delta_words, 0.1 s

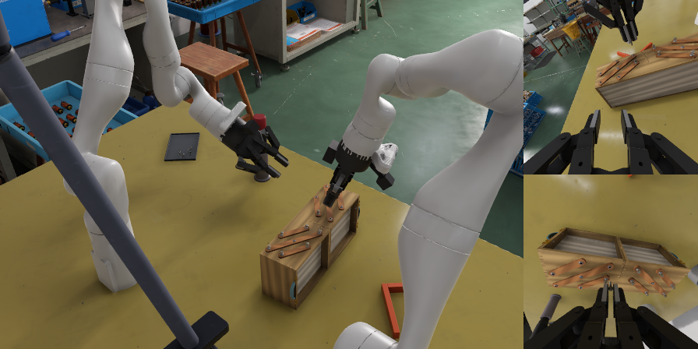R 122 750 927, -33 94 8, -39 -6 -92, 6. L 2 775 1083, 77 53 -35, -58 34 -74, 30. Camera 945, -2 60 80, 100 4 0

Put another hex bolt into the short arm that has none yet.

R right 1 down 4 near 1 tipaway 0 close 2 L left 13 down 5 away 14 tipaway 8 cw 6 tipright 1
